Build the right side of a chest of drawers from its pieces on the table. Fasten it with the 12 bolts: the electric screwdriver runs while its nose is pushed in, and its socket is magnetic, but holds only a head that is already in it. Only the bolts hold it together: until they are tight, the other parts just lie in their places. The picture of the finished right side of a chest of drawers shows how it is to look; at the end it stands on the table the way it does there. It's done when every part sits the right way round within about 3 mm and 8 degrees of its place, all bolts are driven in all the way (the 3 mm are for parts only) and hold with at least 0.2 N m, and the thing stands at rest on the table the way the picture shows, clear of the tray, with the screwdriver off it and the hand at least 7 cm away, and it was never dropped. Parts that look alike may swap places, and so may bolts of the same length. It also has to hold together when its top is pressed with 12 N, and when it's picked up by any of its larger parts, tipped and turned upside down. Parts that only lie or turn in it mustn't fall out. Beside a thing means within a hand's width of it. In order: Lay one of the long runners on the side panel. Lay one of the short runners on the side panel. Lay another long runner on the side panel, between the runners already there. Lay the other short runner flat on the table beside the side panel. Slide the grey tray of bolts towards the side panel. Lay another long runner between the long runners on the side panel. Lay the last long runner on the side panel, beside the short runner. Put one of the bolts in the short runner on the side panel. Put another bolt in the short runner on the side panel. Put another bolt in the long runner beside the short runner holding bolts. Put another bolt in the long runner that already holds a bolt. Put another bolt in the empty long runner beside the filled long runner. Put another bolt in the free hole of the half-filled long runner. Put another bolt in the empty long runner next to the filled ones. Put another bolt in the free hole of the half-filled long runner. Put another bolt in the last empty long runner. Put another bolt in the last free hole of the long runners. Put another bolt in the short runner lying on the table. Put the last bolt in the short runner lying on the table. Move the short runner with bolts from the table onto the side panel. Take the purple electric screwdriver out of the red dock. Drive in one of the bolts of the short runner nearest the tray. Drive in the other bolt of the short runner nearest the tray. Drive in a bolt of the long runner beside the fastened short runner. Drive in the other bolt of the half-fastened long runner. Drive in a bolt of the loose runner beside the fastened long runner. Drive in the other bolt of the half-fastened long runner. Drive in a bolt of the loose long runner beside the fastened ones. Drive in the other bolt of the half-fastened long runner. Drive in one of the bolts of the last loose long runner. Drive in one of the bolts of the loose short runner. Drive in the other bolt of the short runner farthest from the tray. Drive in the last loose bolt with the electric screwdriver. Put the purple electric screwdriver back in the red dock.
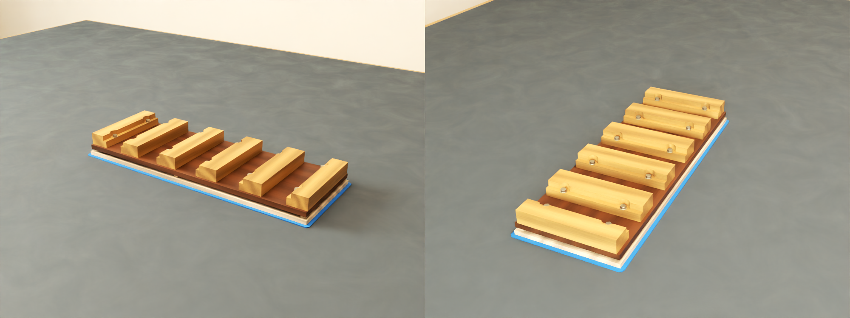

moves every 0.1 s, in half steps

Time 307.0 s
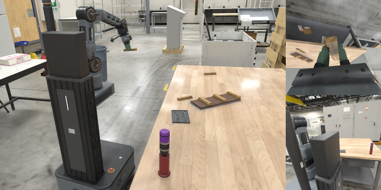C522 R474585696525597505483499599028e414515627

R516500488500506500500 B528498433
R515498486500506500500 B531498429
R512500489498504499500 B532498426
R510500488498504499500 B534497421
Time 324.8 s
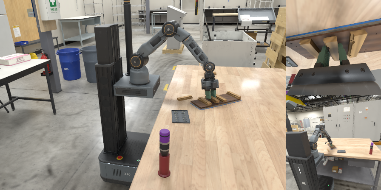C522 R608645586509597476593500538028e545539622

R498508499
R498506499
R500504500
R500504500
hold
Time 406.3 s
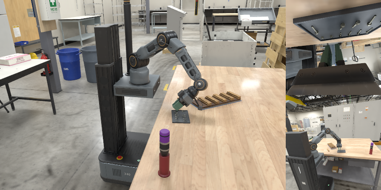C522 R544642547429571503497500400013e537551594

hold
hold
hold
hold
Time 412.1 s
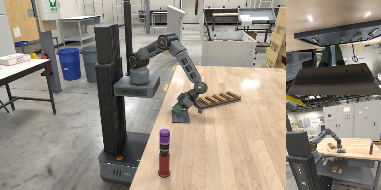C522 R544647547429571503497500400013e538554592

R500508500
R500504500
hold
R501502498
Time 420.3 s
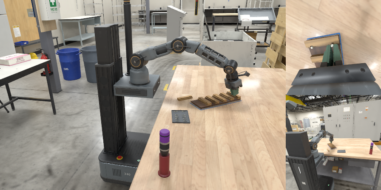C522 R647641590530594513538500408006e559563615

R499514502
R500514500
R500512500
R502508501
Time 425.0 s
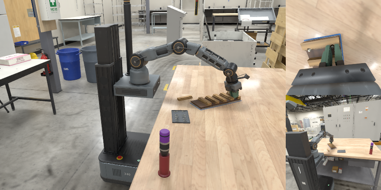C522 R647645590530594513538500408011e560566615

hold
hold
hold
hold
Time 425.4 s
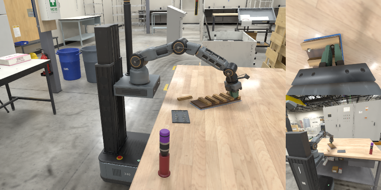C522 R647645590530594513538500408011e560566615

hold
hold
hold
hold
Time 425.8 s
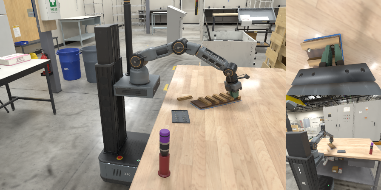C522 R647645590530594513538500408011e560566615

hold
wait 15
R500498500
R500494500
R500488500
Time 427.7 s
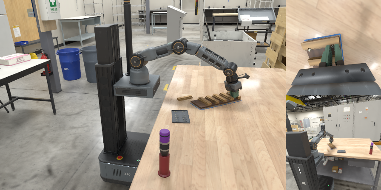C522 R647645590530594513538500408011e560566615

R500484500
R500482500
R496482499
R487480494500500500505
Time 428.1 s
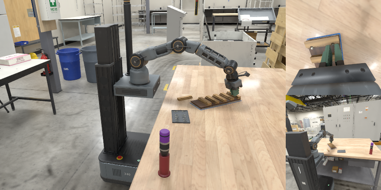C522 R647641590530594513538500408011e559564615

R473472485499500502500
R457466476498502506500
R436466464498506512500
R419474452498510520505
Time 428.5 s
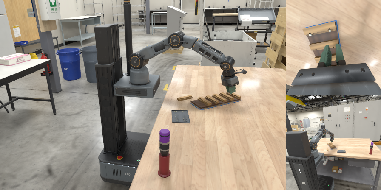C522 R638635585527596511536501407016e554555614

R410484447499514531497
R406494446496518539500
R402502443495520542500
R398504444495520544500
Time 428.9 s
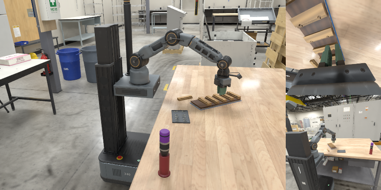C522 R616633573500600507522507403013e550551610

R397504445497520545500
R397502447497520545500
R399502448495520544500
R399502448494522546500
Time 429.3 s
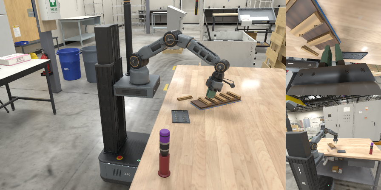C522 R595634562471595507505509401013e547552605

R399500448494522546500
R401496447495520544500
R401496449495520544500
R401500449495520542500
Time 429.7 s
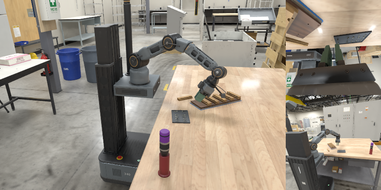C522 R575633552444582510488504401013e545556598

R405514450497516537500
R414524453498512529500
R430534462499508518500
R448536471499504510500
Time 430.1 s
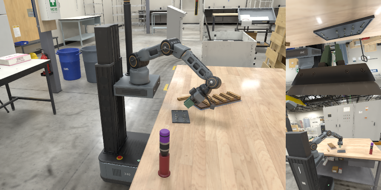C522 R558638543432572515480501402013e542562591

R466530481
R481520488
R493510496
hold
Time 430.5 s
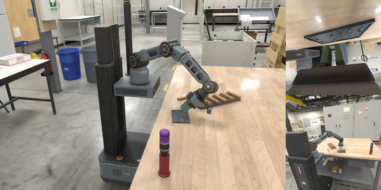C522 R554642541431571515479500402013e541564589

hold
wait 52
R501504498
R501508498
R499514498
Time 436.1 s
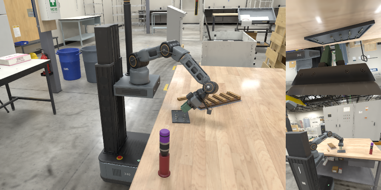C522 R555643541431571515480500402013e541565588

R498518499
R498520499
R500518500
R500514500
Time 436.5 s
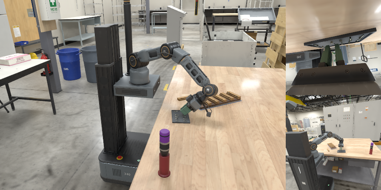C522 R554646540431571515480500402013e541567588

R500510500
hold
R500502500
hold
R500502500500500500487
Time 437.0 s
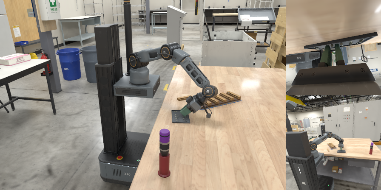C522 R554648540431571515480500402013e541568588

hold
hold
hold
hold
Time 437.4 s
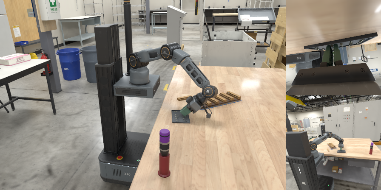C522 R554648540431571515480500402006e541568587

hold
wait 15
R500498500
R500490500
R499482502
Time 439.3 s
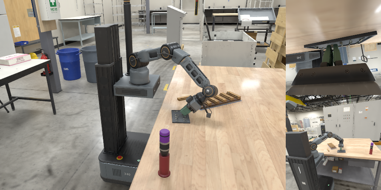C522 R554647540431571515480500402006e541568588

R501480502
R505478504
R518466510
R532452518501498498500
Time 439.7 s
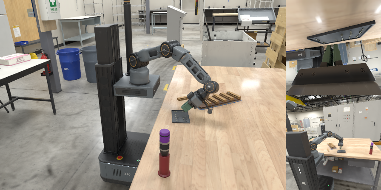C522 R557641542431571514480500402006e541565589

R553448527501494490500
R567454535501492482500
R582470546503486470500
R592484553504482459500
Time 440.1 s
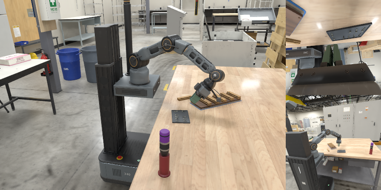C522 R572633550443581510488504401006e543558596

R601492554505478451500
R603498555506476447500
R604502557506474445500
R605502560507474444500
